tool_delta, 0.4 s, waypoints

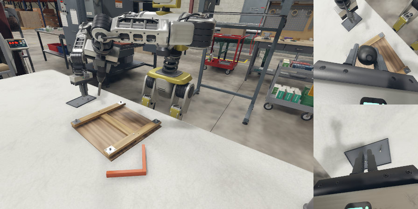R -403 421 860, 0 100 0, -57 0 -82, 9. L -215 199 654, -28 75 60, 96 25 13, 36. Base. Camera 481, 2 48 88, 100 -4 0

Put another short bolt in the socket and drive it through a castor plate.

R486493507500500449501 L501500499500500500490 B500500500
